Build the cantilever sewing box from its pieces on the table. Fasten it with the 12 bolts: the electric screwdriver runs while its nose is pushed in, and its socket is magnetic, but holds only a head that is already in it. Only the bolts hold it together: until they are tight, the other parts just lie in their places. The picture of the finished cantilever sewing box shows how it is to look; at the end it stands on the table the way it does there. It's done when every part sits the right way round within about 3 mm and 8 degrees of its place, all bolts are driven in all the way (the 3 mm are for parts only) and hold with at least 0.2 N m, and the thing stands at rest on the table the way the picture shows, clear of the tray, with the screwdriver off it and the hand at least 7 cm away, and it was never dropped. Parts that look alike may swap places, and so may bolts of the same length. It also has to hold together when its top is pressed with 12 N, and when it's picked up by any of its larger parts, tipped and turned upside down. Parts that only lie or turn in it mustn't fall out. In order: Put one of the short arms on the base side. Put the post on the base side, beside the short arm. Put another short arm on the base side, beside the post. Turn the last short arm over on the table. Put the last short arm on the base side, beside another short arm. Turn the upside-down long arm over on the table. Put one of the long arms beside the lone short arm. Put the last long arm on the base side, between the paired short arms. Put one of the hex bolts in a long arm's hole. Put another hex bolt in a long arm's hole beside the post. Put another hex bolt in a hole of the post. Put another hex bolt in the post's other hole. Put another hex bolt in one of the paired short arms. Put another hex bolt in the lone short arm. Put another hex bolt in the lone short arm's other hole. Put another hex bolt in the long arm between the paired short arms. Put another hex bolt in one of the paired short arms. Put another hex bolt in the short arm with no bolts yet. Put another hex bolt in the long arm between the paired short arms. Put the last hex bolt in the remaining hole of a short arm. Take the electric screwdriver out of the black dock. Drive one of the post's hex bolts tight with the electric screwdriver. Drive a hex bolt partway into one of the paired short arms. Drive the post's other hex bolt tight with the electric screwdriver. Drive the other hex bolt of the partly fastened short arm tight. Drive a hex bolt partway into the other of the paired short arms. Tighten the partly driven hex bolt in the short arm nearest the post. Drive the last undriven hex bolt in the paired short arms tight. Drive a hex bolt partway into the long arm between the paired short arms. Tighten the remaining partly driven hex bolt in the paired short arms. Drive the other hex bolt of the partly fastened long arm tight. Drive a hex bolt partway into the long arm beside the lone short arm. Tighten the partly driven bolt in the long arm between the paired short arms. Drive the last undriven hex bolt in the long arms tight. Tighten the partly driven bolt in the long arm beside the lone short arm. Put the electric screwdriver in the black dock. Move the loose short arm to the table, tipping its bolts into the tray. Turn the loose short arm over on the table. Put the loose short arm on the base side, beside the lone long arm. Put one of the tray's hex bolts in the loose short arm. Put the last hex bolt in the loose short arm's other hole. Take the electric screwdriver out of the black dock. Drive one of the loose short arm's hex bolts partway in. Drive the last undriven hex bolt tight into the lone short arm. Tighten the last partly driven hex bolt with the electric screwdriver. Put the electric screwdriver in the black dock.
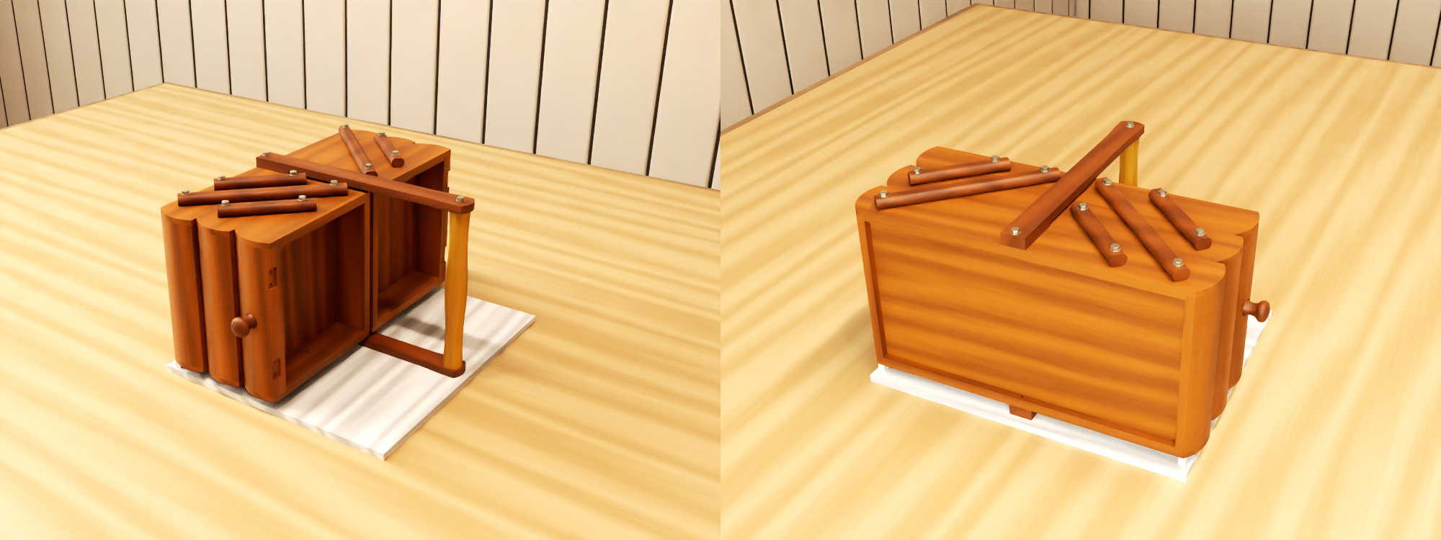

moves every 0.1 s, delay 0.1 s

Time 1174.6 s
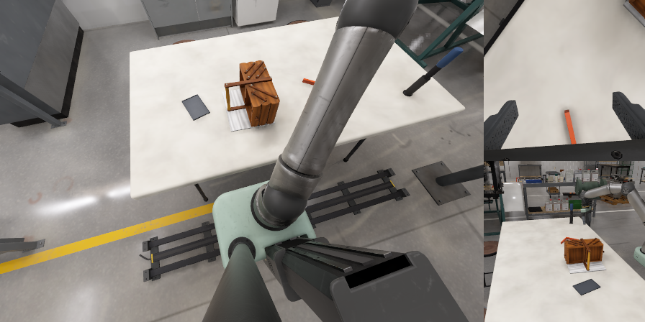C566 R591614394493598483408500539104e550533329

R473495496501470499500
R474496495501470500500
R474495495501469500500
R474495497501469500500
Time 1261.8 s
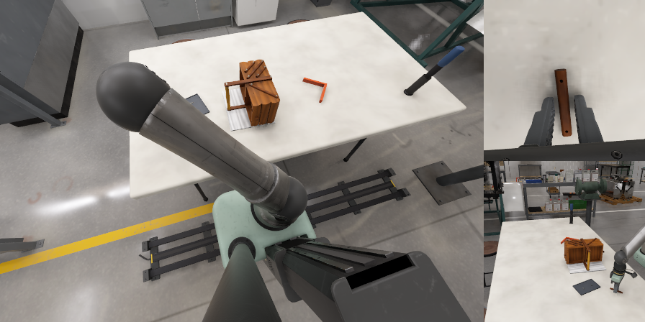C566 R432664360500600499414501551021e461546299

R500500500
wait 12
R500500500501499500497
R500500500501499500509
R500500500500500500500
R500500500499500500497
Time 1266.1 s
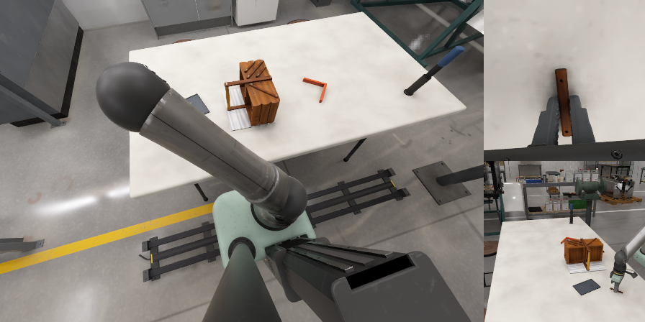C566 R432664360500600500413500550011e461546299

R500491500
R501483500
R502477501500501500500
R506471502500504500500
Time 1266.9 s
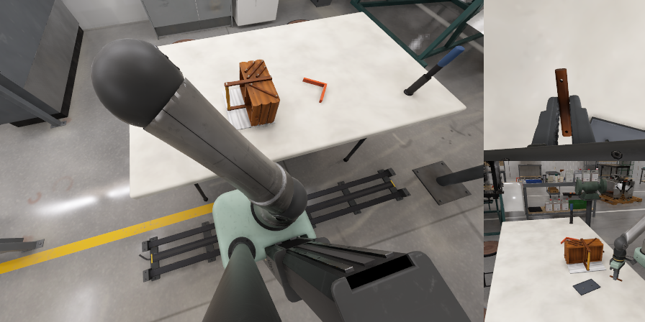C566 R440641363500600500423500563011e472534293

R535469509499519500500
R538472511500520500500
R540475510500521499500
R541478511500522499500
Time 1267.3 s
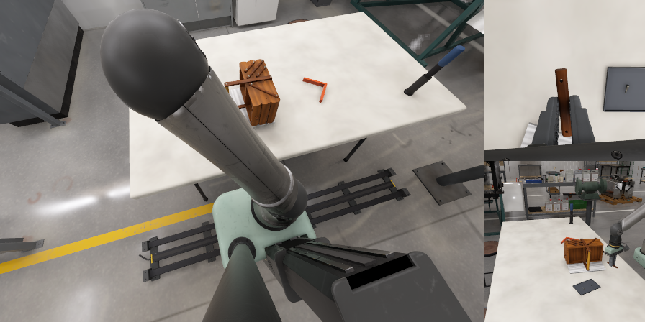C566 R457629367500600500445500584011e481527291

R541480512500522500500
R542481512500522500500e513493499
R544482512500522499500
R544483512500523499500
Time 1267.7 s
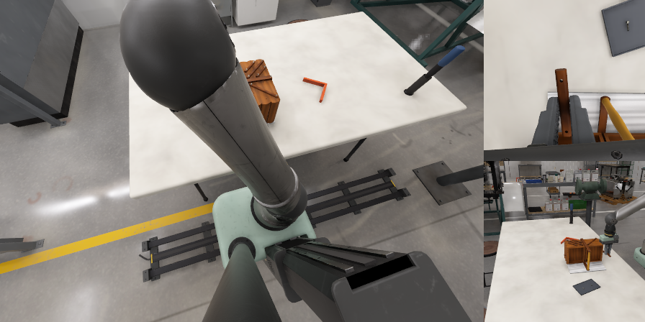C566 R475620372500600500476500597011e488524291

R546484512500523500500
R546487513500523500500
R544489513500524499500
R542492514500524499500e498503511
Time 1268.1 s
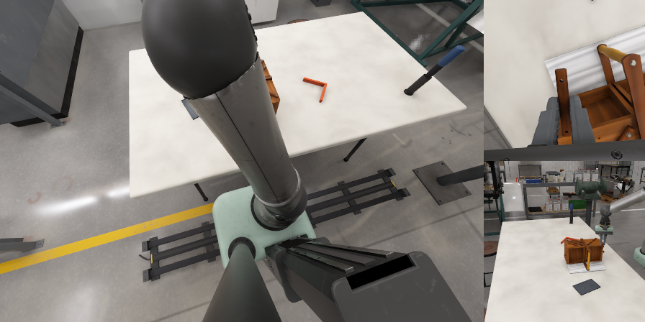C566 R495614378500600500512500599011e492523294

R541495512500523500500
R538498510500521500500
R535502508500518500500
R530506507500515499500
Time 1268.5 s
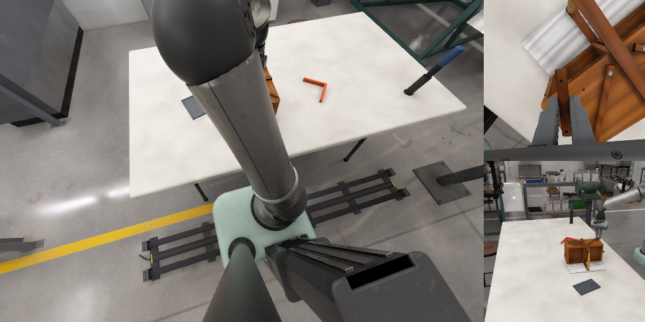C566 R512613383499600500543500590011e491524300

R522511506500511499500
R514514503500507500500
R507514501
R502510500
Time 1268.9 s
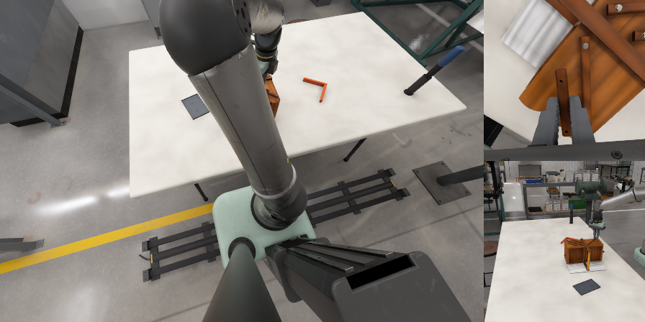C566 R519618384500600499554501584011e490527305

R500505500
hold
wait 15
R500501500
R500503500
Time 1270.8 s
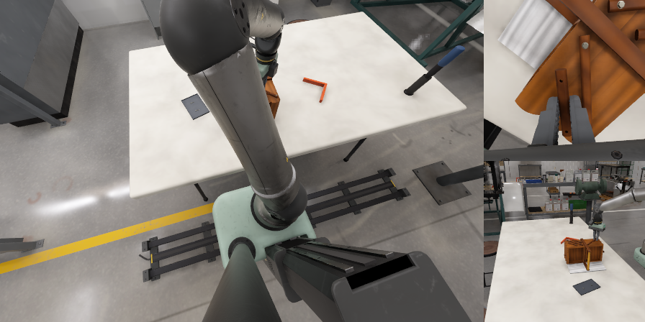C566 R519620384500600500553500585011e490527306

R500505500
R500506500
R500506499
R500505499
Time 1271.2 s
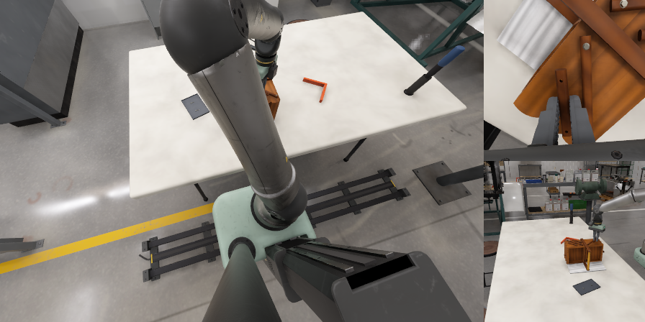C566 R519622384500600500553500585011e490528307

R500504500
R500503500500501500500
R500503499
R500503499
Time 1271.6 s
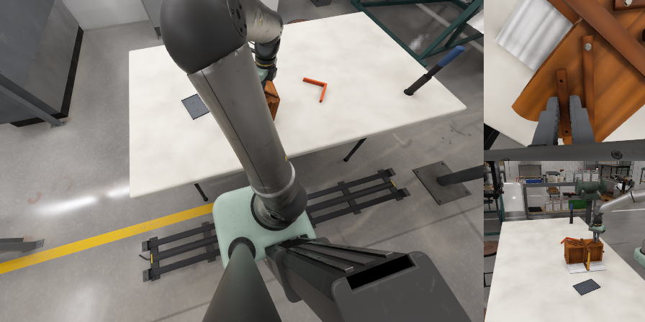C566 R519624384500600500554500584011e489528307

R499502500
R499501500
R499501500
R500502500
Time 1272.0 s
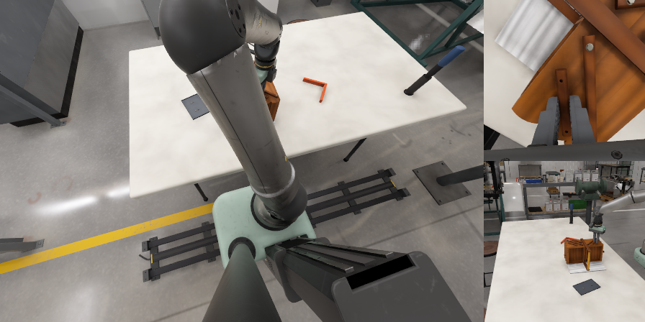C566 R519625384500600500554500584011e489528307

hold
hold
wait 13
R500500499
hold
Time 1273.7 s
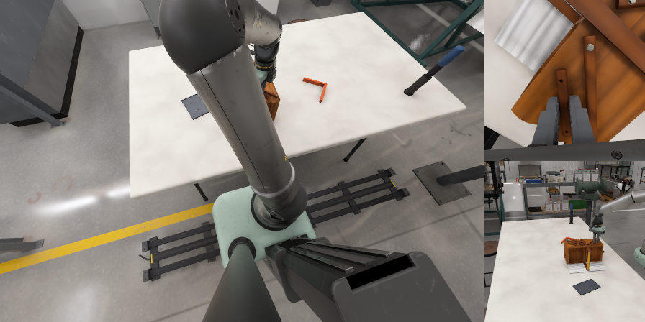C566 R519625384500600500554500584011e489528307

hold
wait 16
R500501500e497502500
R500502500
R499502500
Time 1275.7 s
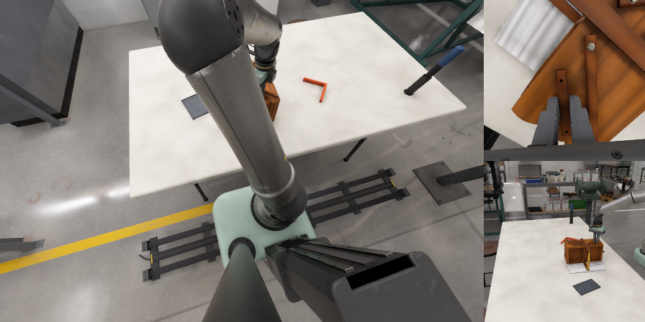C566 R519625384500600500554500584011e488529308

R500501500
hold
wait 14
R500500500500500500507
hold
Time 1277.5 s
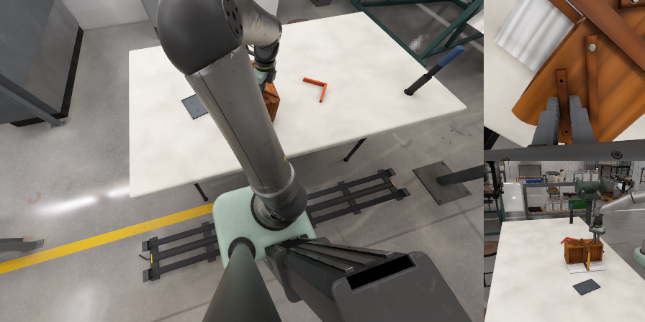C566 R519625384500600500554500584018e488529308

hold
hold
hold
hold
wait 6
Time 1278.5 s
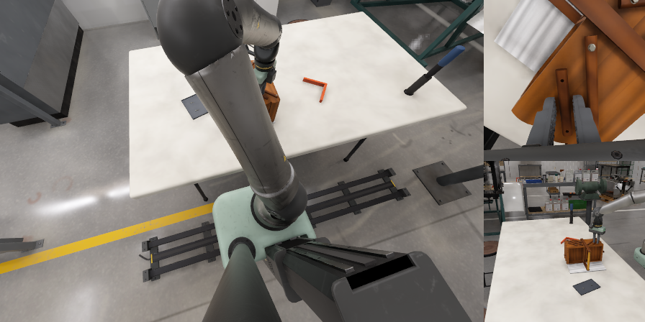C566 R519625384500600500554500584018e488529308

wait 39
R500498500
R500492500
R499485500
R497479501500499499500
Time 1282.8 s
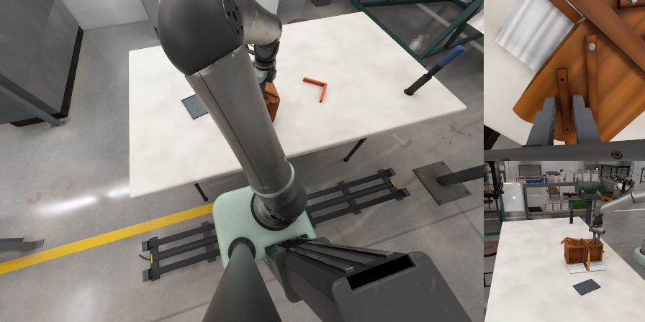C566 R519623384500600500554500584018e489528306

R492475502499497498500
R483473504498493496500
R473476507496489494495
R464483510496487492500
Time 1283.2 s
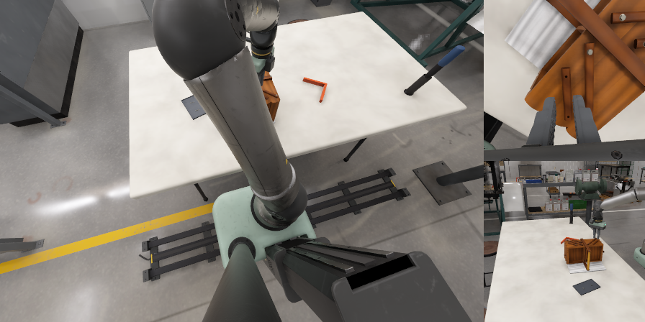C566 R511611386506600497545500589013e487527303

R459491512496485491500
R457497513496484490500e473521506
R457502514497484489500
R458506512498484489500
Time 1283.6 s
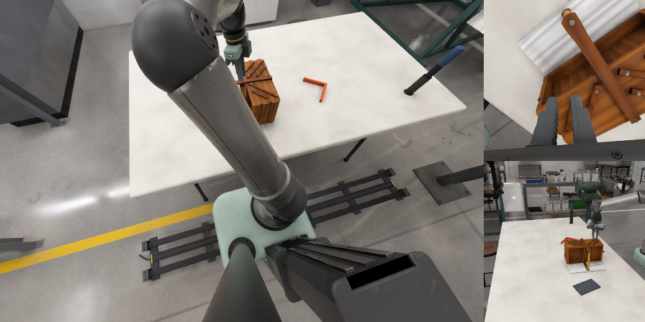C566 R493608391522597495523500597013e476535305

R458508511498484490500
R458512513499484490500
R459514514500484490500
R459516512500485490500
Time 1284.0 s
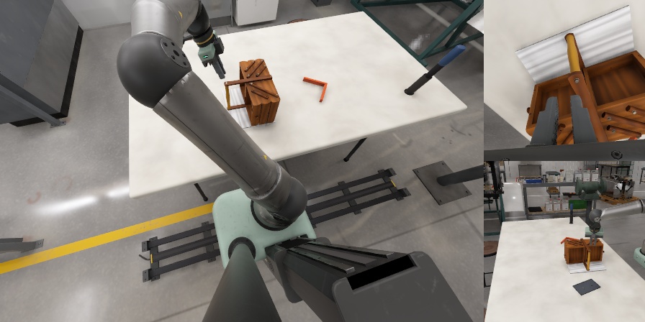C566 R474613396538592501499500600013e465545307

R461517511501485490500
R461520511501485491500
R463521512502486491500
R463525512503487491500
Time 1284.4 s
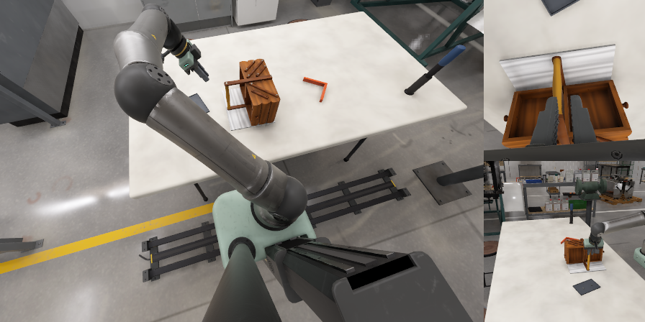C566 R459620401549587510479500598013e456558309

R464528511503487492500
R466531511503487493500
R470533511503488493500
R473534509503490494500e486535503
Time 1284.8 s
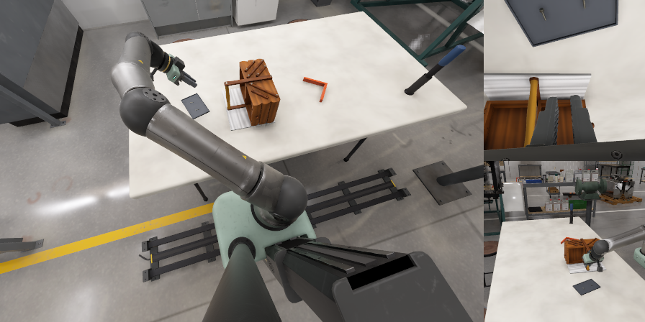C566 R442635406556578526459500591013e448573311

R479534507502492496500
R485532505502494498500
R491529503502497498500
R494525502501498499500
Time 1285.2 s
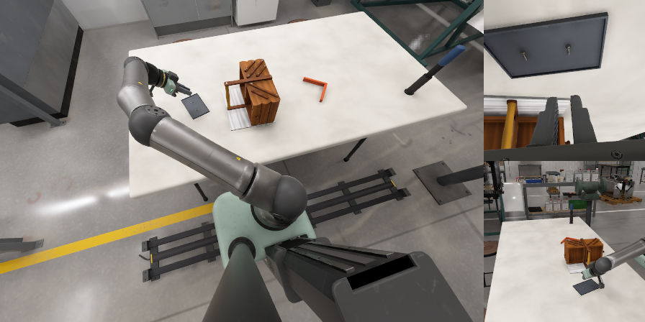C566 R435647408558575533451500587013e445585312

R497521502
R499516501
R498511500
R499505500
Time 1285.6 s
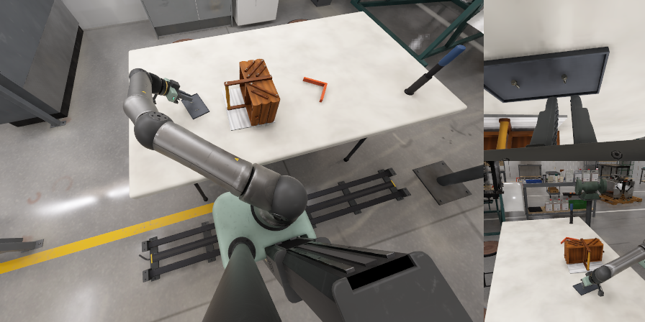C566 R434656409558574534450500587013e444589313

hold
R500500500
hold
hold
hold
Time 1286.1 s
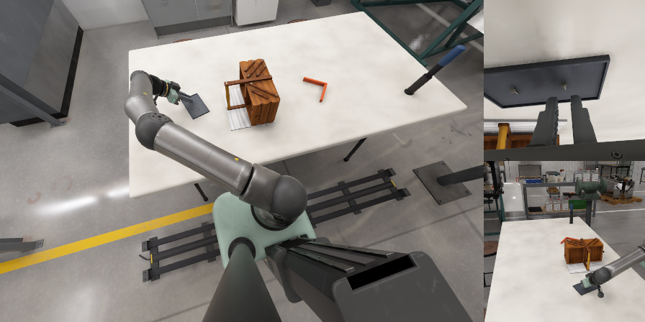C566 R434657409557575534450500587013e444589313

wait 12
R500502500
R500503501
R500505501
R500505500
R499505500
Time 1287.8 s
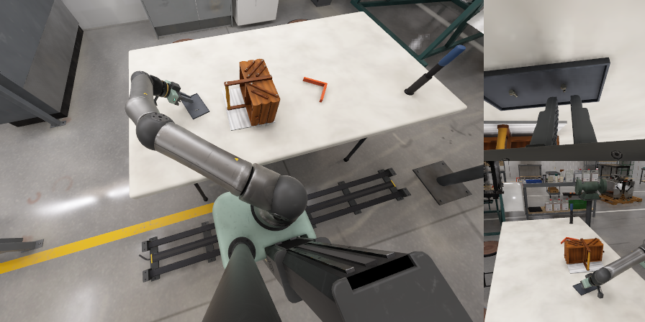C566 R434658409558575534450500587013e444591313

R499504500
R500504500
R501503500
R501502500
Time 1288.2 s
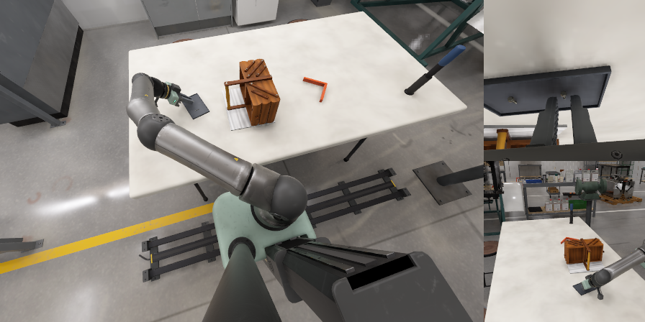C566 R434660409557575534450500587013e444592314

R500502500
hold
R500501501
R500501501
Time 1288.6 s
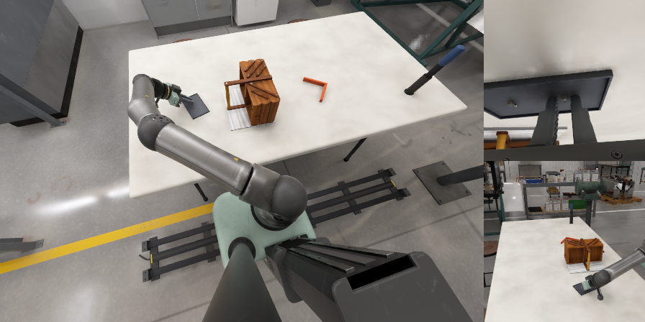C566 R434661409557575534450500587013e444592314

hold
R500501500
hold
R500501500
R500502500
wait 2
